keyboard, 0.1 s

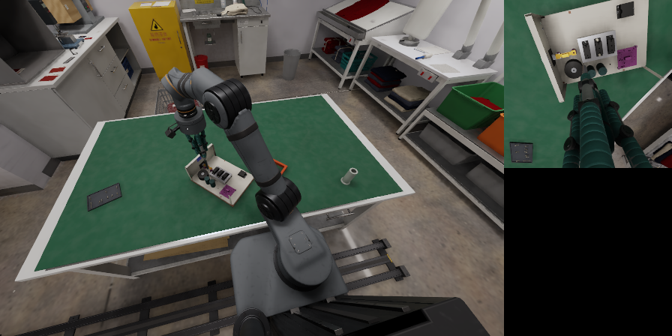R -222 555 507, 1 100 -1, 100 -1 -4, 30. Base. Camera 770, 0 80 60, 100 0 0

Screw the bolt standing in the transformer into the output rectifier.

> d4 f4 x29
